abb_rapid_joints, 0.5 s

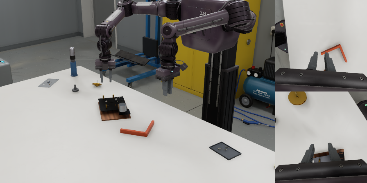R joints 88 68 -104 95 -73 -2 65, 457 -383 103, 0 1 -100, -79 62 0, 38. L joints 111 29 -117 101 -70 15 70, 482 124 198, 0 0 -100, 100 0 0, 19. Torso joints 739. Base. Camera 1553 1134 842, -61 -69 -40, -75 66 -1
T_ROB_R: MoveAbsJ [87.7,67.7,-104.1,95.0,-73.5,-2.2,65.3], vmax, fine, tool0;
T_ROB_R: g_MoveTo 38.0;
T_ROB_L: MoveAbsJ [111.4,29.0,-117.4,100.8,-70.1,15.2,69.8], vmax, fine, tool0;
T_ROB_L: g_MoveTo 18.9;
Set_torso [738.8];
Set_base [0.0,0.0,0.0];

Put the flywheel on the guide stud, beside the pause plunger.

T_ROB_R: MoveAbsJ [85.8,77.3,-103.4,86.3,-72.4,0.3,53.4], vmax, fine, tool0;
T_ROB_L: MoveAbsJ [111.3,29.0,-117.5,100.7,-70.0,15.2,69.7], vmax, fine, tool0;
